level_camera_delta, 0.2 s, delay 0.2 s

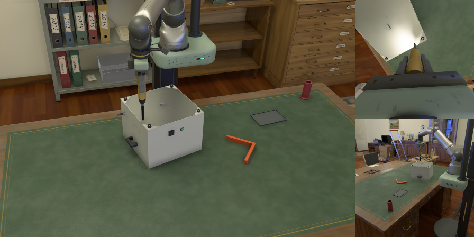R -116 716 1234, 0 100 1, 11 1 -99, 34. Base. Camera 1065, 1 57 82, 100 -2 0

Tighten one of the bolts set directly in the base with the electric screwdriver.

R500507500500500500490 B500500500
